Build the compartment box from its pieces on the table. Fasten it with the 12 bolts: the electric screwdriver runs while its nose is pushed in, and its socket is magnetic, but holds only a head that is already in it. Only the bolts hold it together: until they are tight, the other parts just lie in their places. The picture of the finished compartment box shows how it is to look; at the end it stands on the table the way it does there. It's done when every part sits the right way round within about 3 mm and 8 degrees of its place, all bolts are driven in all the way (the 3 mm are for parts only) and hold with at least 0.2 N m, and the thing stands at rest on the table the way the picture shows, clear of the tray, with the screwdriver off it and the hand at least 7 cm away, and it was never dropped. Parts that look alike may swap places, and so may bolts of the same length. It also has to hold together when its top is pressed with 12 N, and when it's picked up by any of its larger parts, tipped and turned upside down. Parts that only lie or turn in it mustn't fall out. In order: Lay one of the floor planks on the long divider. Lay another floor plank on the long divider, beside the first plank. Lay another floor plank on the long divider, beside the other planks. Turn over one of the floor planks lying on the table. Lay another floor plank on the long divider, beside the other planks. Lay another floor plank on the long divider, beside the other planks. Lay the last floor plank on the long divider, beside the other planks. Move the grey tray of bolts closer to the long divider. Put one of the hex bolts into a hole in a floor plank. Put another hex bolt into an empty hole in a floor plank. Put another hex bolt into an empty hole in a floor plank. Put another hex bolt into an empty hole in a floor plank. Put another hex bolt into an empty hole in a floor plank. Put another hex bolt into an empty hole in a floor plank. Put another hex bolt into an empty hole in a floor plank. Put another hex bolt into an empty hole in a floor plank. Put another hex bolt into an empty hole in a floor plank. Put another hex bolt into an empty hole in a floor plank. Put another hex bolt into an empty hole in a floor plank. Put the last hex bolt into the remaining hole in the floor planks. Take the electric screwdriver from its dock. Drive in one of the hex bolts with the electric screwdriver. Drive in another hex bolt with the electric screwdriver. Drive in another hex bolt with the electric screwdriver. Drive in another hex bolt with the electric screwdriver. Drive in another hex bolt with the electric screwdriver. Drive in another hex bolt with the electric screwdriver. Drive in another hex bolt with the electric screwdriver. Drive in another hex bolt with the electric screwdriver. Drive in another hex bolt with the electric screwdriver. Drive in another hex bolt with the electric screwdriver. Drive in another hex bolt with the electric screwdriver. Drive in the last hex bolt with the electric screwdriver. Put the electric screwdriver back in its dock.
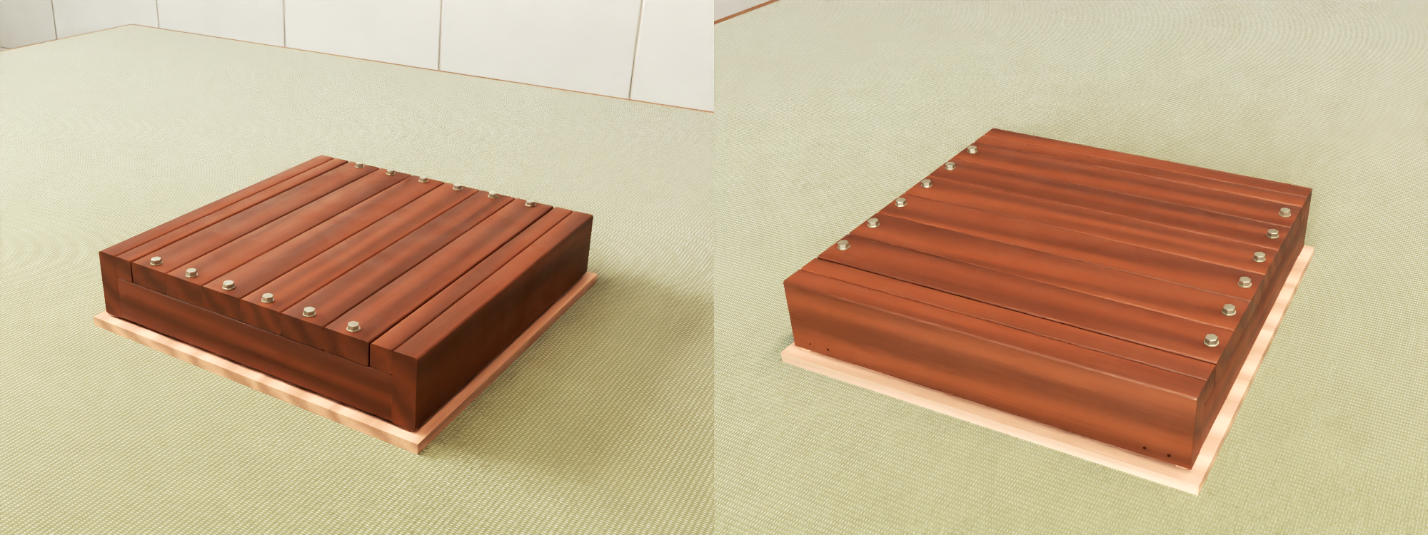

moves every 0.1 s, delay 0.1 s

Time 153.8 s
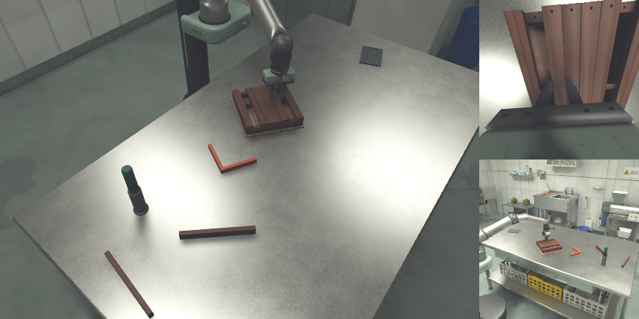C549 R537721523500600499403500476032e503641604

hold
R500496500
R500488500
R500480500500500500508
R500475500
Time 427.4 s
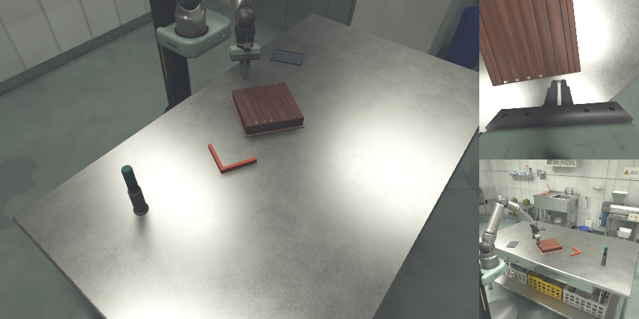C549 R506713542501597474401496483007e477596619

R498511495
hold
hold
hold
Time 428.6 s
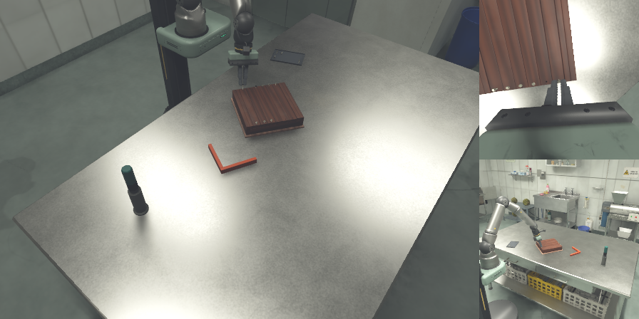C549 R504717540499595469402493482007e480598618

R500503500
hold
R500503500
hold
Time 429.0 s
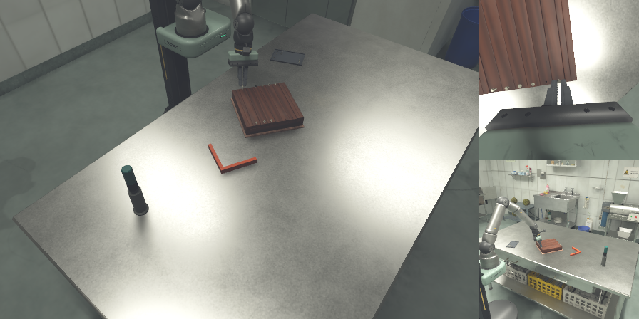C549 R504717540499595469402493482007e481598618

hold
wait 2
R500501500
R500498500
R500497500
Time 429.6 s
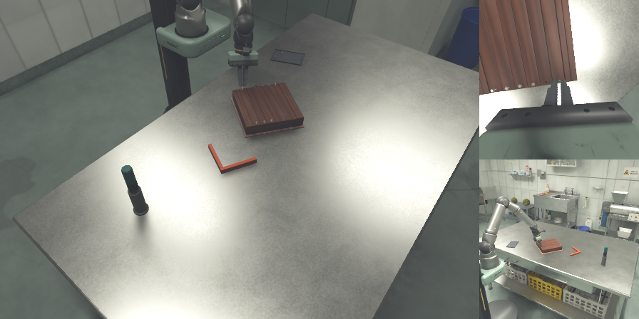C549 R504718540499595469402493482007e481598618

R500498499
R500500499
R500503499
R500504499
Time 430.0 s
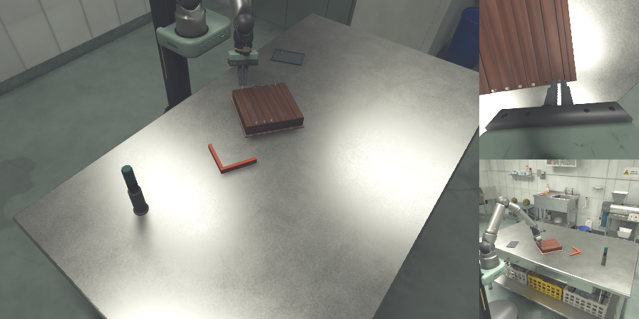C549 R504717539499595469402493482007e480598618

R500503500
hold
hold
hold
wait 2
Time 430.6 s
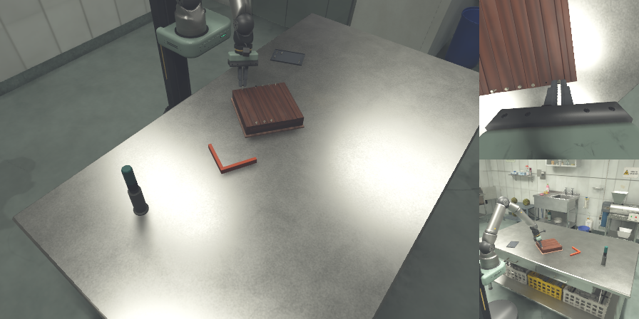C549 R504718539499595469402493482007e481599617

hold
R500500500
R500498500
R500497501
hold
R500501500
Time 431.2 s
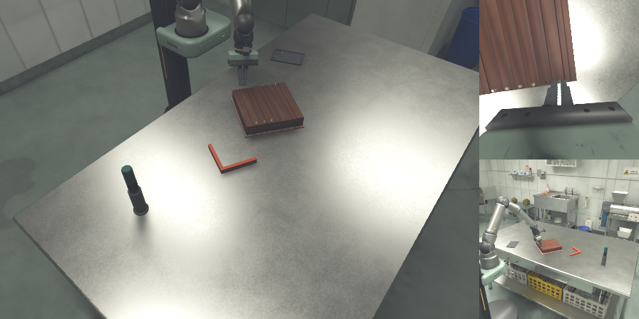C549 R504717539499595469402493482007e480598618

R499503500
R500503500
R500503500
hold
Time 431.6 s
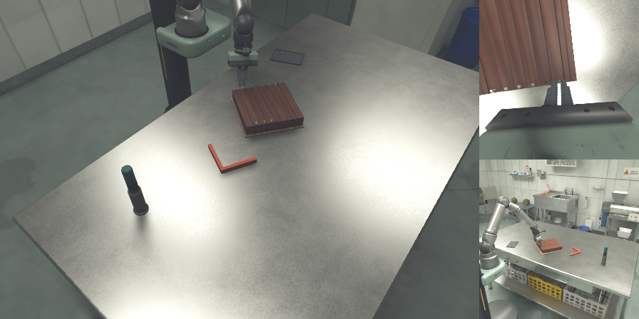C549 R504718539499595469402493482007e481598617

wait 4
R500501500
R500498500
R500496500
hold
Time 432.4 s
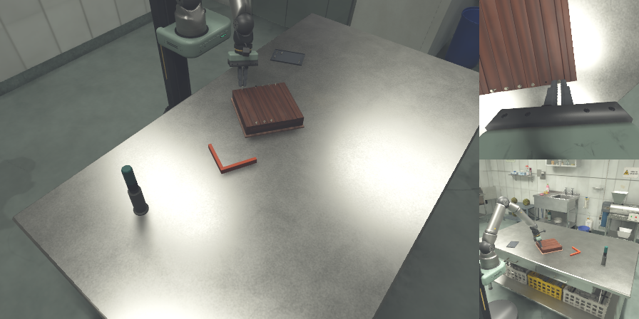C549 R504717539499595469402493482007e481598618

R500500501
R500503501
R500504500
R500503500
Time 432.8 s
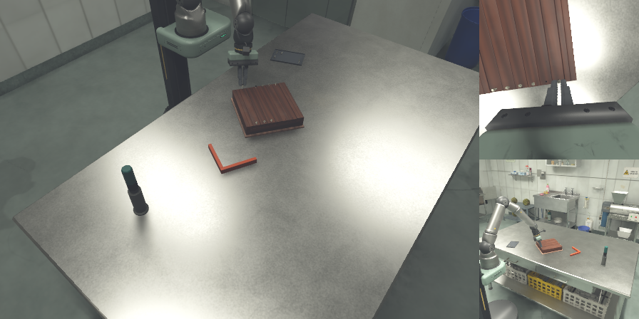C549 R504717540499595469402493482007e481598618

hold
hold
hold
hold
hold
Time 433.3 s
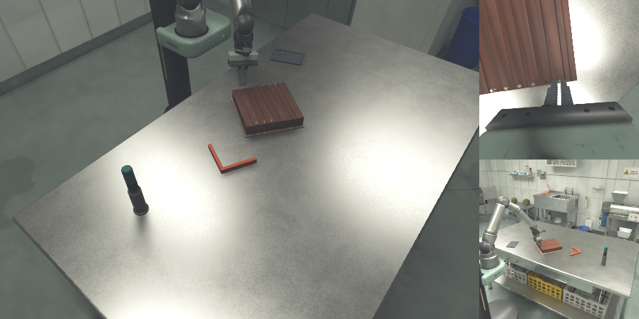C549 R504718540499595469402493482007e481598618

hold
R500502500
hold
R500503500
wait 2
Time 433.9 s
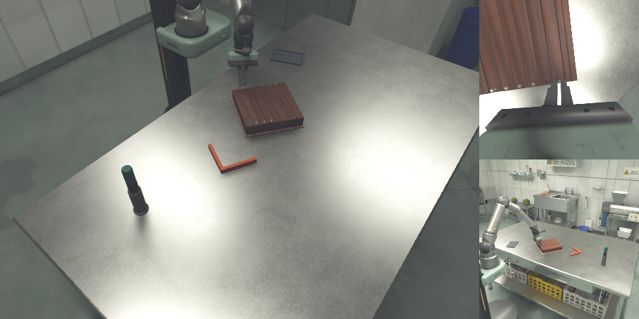C549 R504718540499595469402493482007e481599618

hold
hold
R499501500
R499499500
R499497500
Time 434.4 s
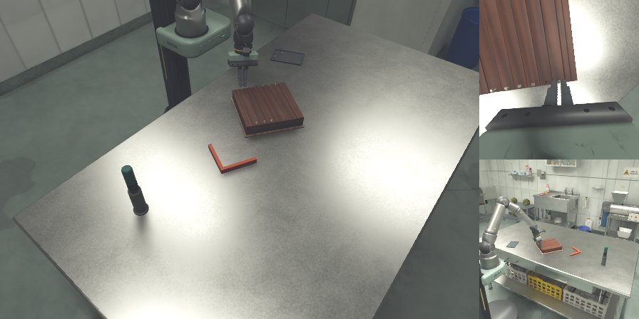C549 R504718540499595469402493482007e481599618

R500496500
hold
R500501500
R500503499
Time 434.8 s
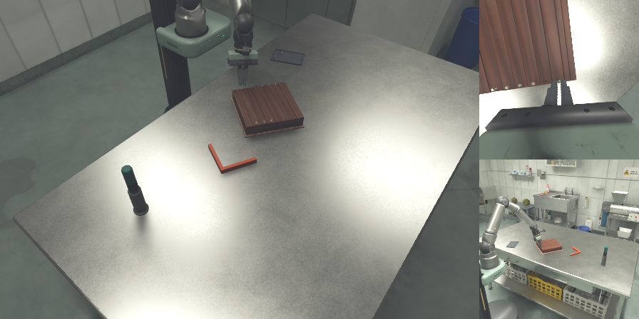C549 R504717540499595469402493482007e480598618

R500504500
hold
R500501500
hold
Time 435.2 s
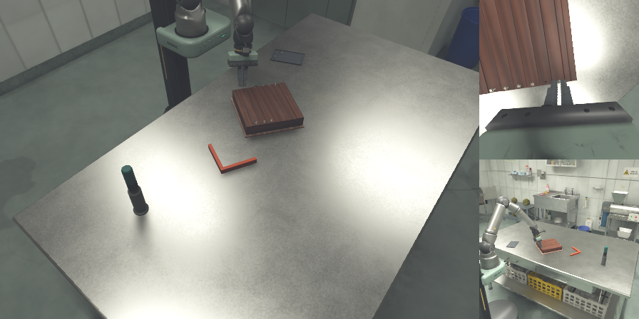C549 R504718540499595469402493482007e481598617

hold
hold
hold
hold
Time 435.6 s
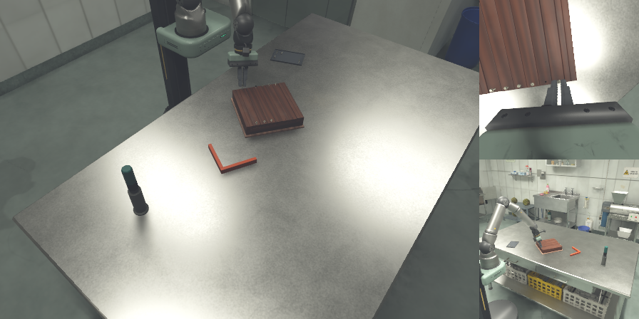C549 R504718540499595469402493482007e481598617

R500502500
hold
hold
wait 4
R501500501501501500500
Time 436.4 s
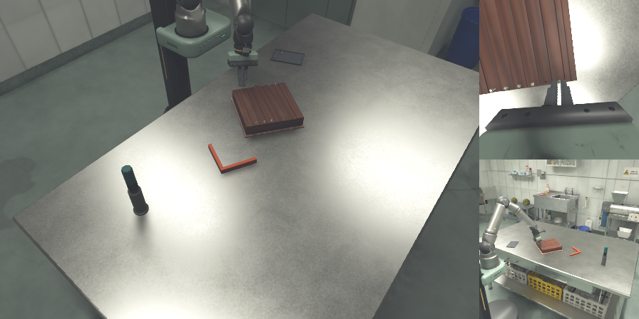C549 R504718540499595469402493482007e481598617

R503494504503501499500
R508490511507502497500
R518497526515505495500
R527506538522507493500
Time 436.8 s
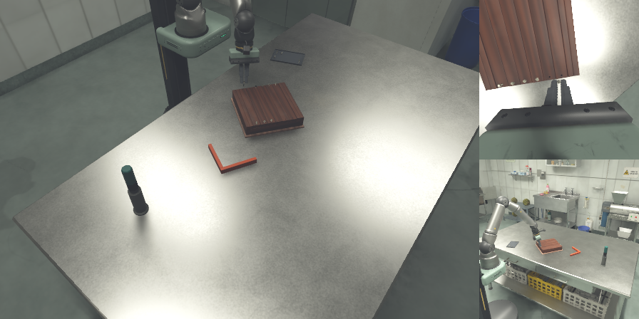C549 R507715544501597477401498485007e479597618

R531511544525508492500
R532512546526509492500
R533511547527509493500
R533510547528508494500
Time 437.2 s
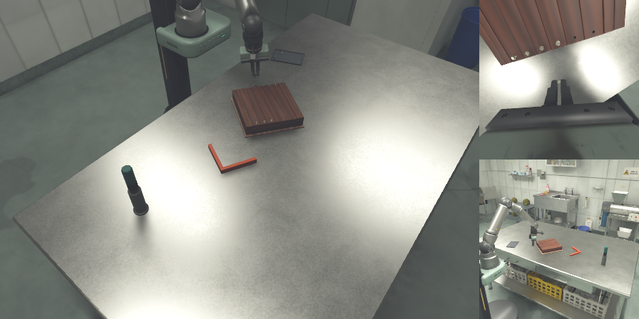C549 R522721566513598518401513502007e479601610

R532509547529508495500
R532508546529508496500
R532506546529508497500e515523480
R532506546529507498500
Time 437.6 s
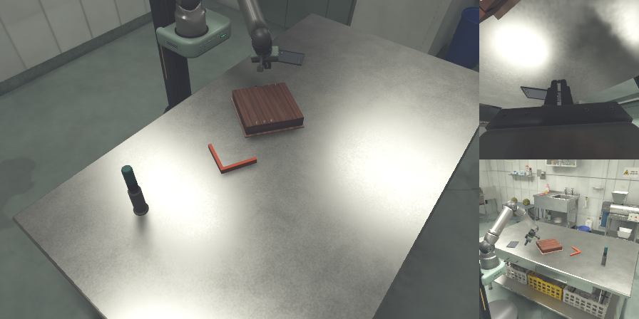C549 R534724583521584551403514518007e482607603

R532507545529506498500
R530506543528506499500
R528505539526505500500
R523505532522503500500
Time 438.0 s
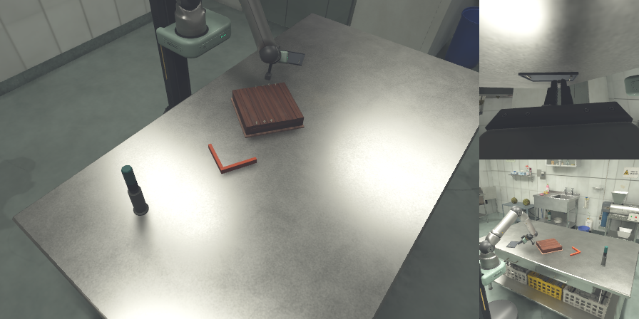C549 R549726605529552580405504532007e491623592

R515506520515502499500
R508507511508502499500
R504509505503501500500
R501509502
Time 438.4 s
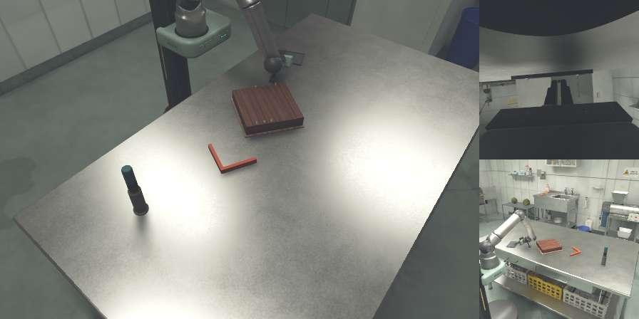C549 R554729611531540586406499534007e494630589

hold
hold
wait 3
R500501500500500500504
hold
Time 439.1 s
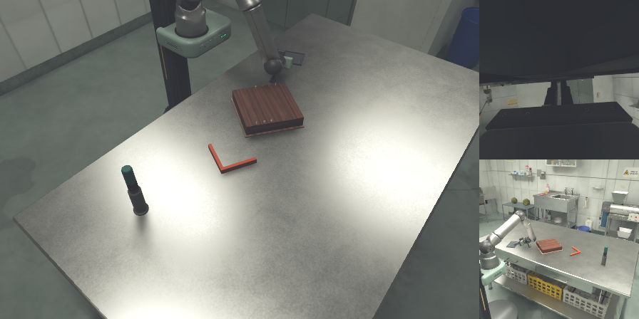C549 R554731611531540586406499534007e495632588

R500500500
R500495499499500500500
R499489497498500501504
R496489489495500502500
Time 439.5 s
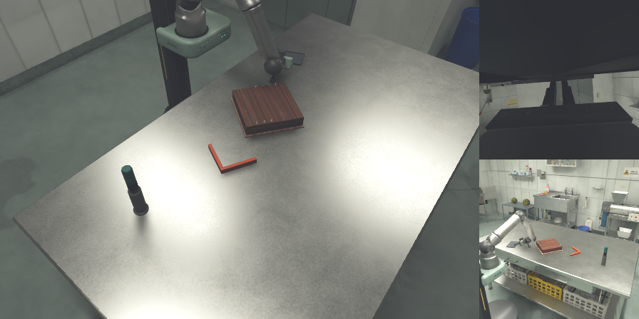C549 R554729611531540586406499534015e494630589

R493493481491500503500
R492497479490500503500
R494500483491500503500
R497501490495500502500
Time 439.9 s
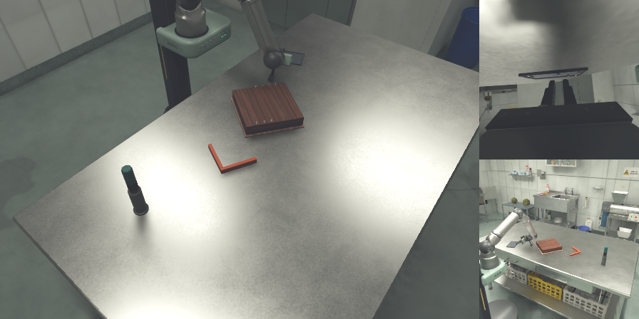C549 R551727604529551581406500534015e492625592

hold
R499500499
hold
R500500500
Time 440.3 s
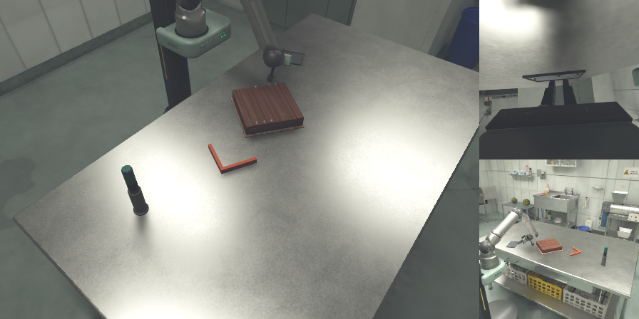C549 R550727601528555579406499534015e492624592

hold
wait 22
R501500502501499500500
R504502511506497498500
R508504519511494497500
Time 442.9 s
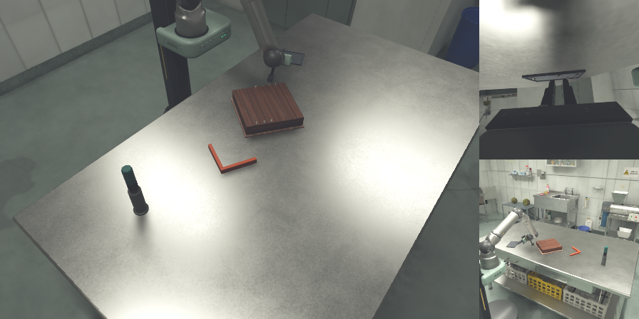C549 R551727603527551581405499532015e493626591

R507506518511495497500
R504507515508496497500
R502508509
R502509505
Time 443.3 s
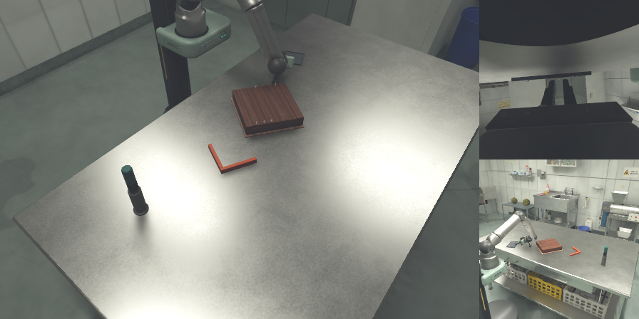C549 R553730610524540589403499526015e496633588

hold
hold
R500502500
hold
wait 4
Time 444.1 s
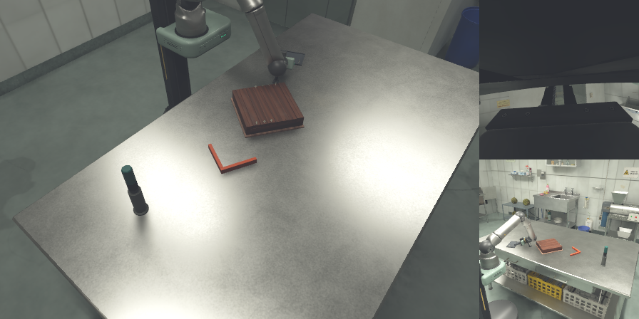C549 R554731610524540589403500526015e497634588

R499502500500500500492
hold
hold
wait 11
R500498498499500501500
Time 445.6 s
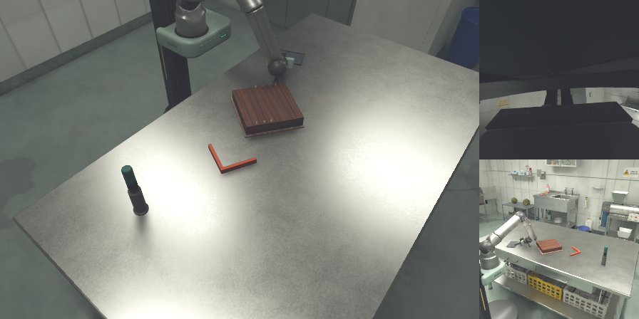C549 R553731610524539589403500526007e497634588

R499490494497500501500
R498483484493500502500
R495481469488500504500
R494482458484500505500
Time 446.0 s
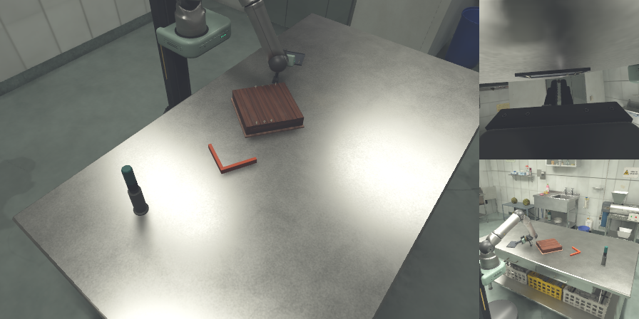C549 R552725603522549584403499526007e494628591

R494482453482500505500
R495483453482500505500
R494483452482500505500
R493484451482500505500
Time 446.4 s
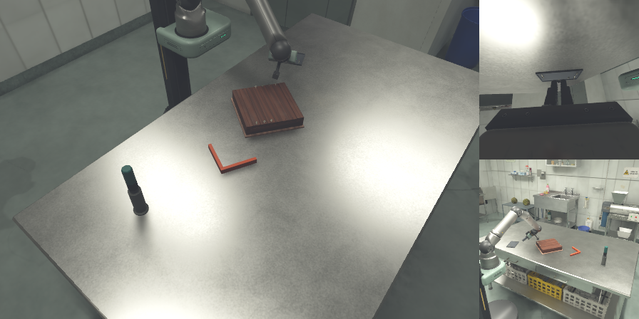C549 R550718584518569570404499526007e492621595

R493486450481500505500
R494490449481499505500
R493492448482499505500
R492496448482500505500
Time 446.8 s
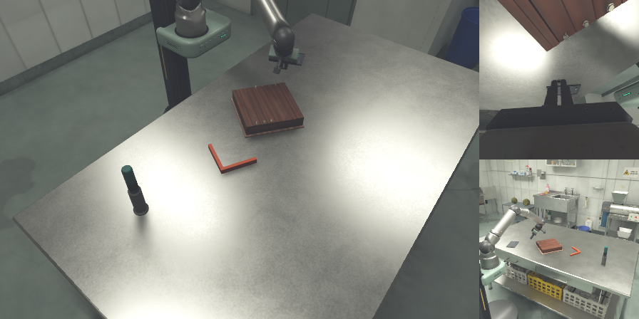C549 R547712562512587548403499526007e492618597

R492498447481500505500
R493501447481500506500
R493503446482500506500
R493503446482500505500
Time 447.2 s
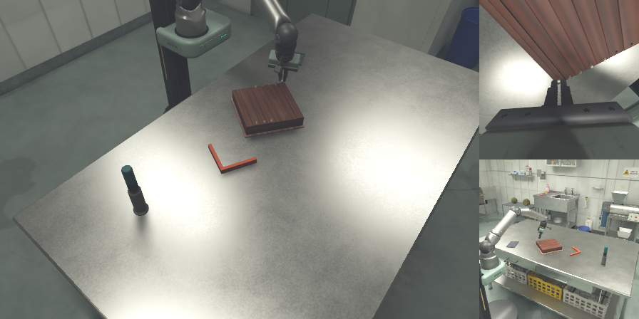C549 R543712535503598519404498526007e495623596

R492503446481500505500
R492502446481499505500
R493501445482499505500
R493501446482500505500
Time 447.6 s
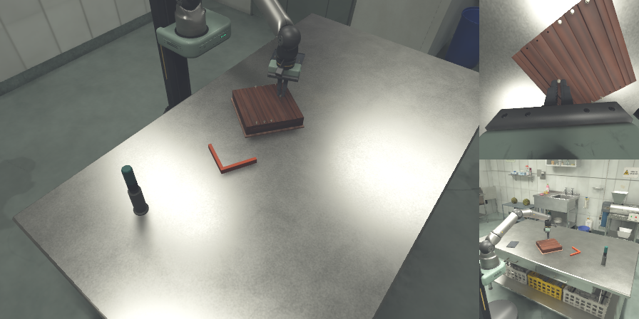C549 R539712511496600492404498526007e498630592

R493502449483500504500
R494506460486500504500
R496513477492500502500
R500514492496500501500
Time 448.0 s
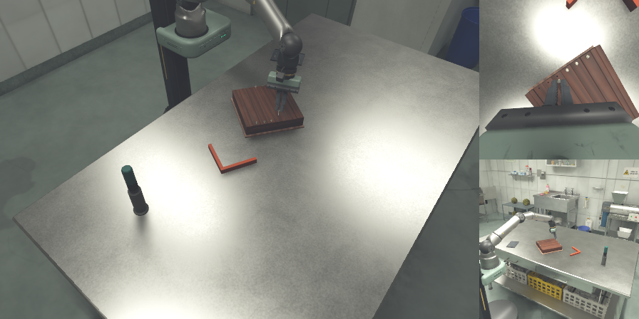C549 R537713495490596473404498527007e500637589

R499508497
hold
R500501500
hold
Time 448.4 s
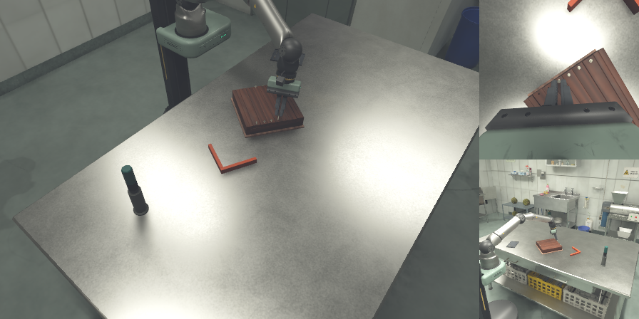C549 R537716493490595471404498527007e501640588

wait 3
R501501501
R502502503
R502503503
R502503501
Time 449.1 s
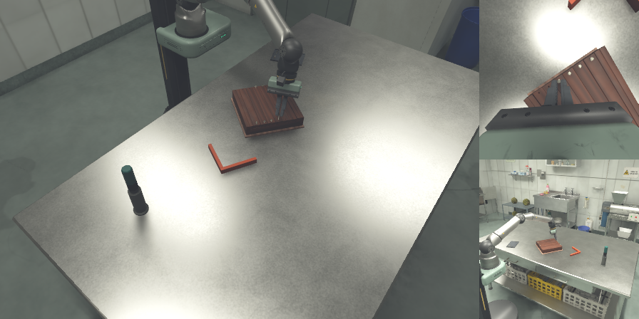C549 R538717494490595471404498527007e502640588

R501503500
R500502500
hold
hold
hold
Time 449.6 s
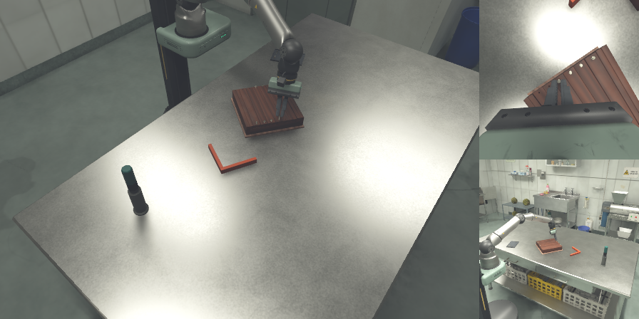C549 R538717494490595471404498527007e502640589

hold
hold
R500502500
hold
R500503500
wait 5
R500501500
R500498500
R499497500
R499498499
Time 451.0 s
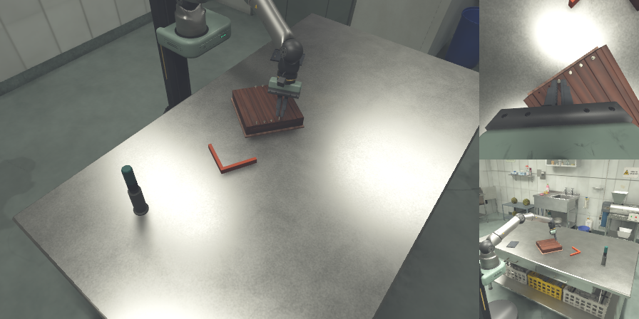C549 R538717494490595471404498527007e502640589

R500501499
R500503499
R500503500
R500502500
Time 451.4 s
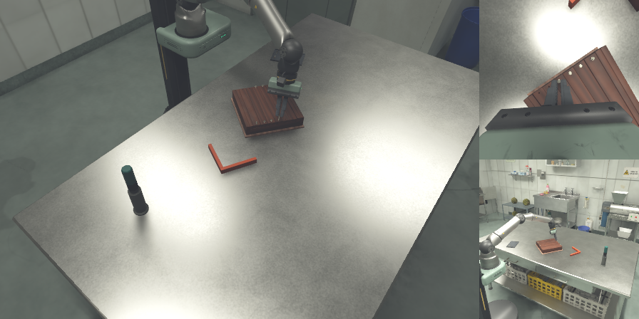C549 R538717494490595471404498527007e502640588

R500502500
hold
hold
hold
hold
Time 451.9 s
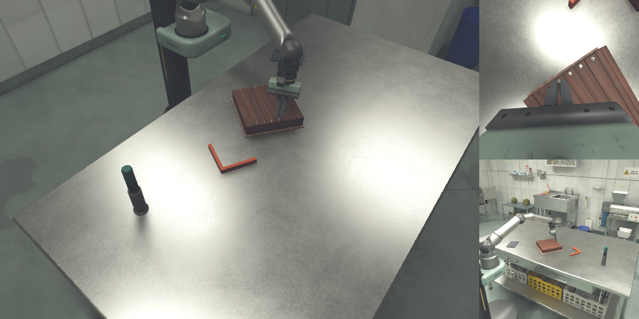C549 R538717494490595471404498527007e502640588

hold
R500500500
R500497500
hold
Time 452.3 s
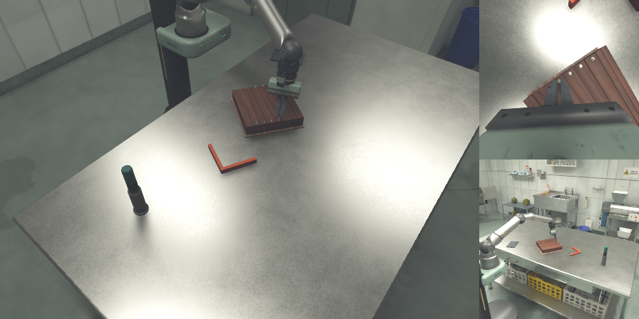C549 R538717494490595471404498527007e502640588

R500498501
R500502501
R500503501
R500504500
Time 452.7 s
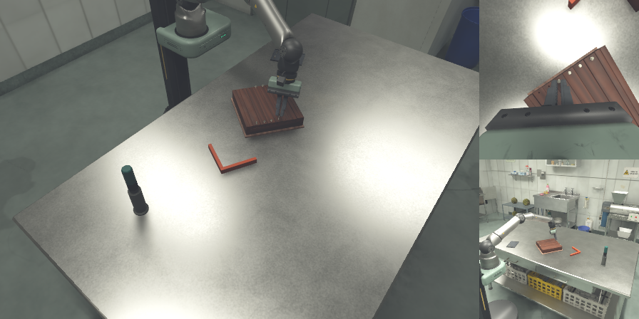C549 R538717494490595471404498527007e502640589

R500503500
hold
hold
hold
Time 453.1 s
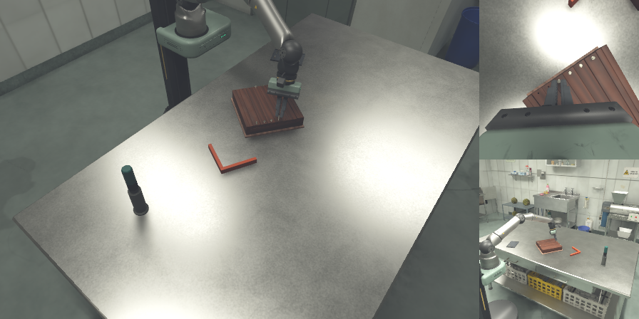C549 R538718494490595471404498527007e502640588

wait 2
R500501500
R500504500
R500507500
R500507500
R500504500
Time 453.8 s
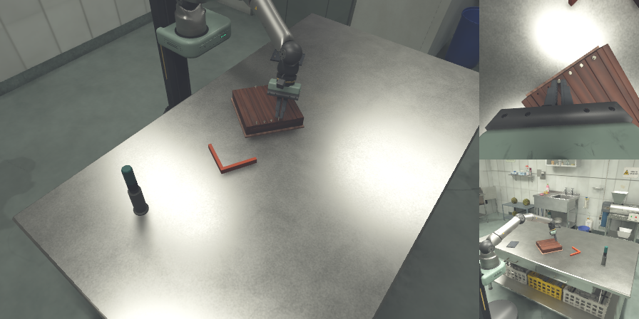C549 R538720494490595471404498527007e502641588

hold
R500500500500500500505
hold
hold
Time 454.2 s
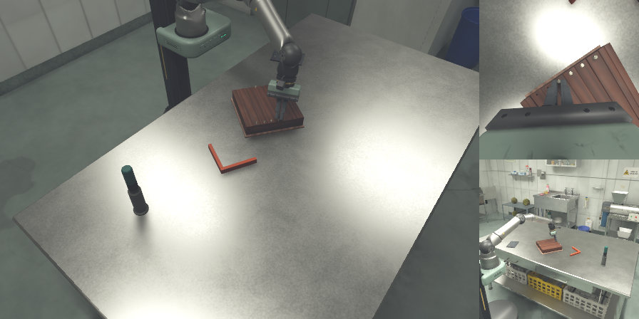C549 R538721494490595471404498527012e502641588

hold
hold
hold
hold
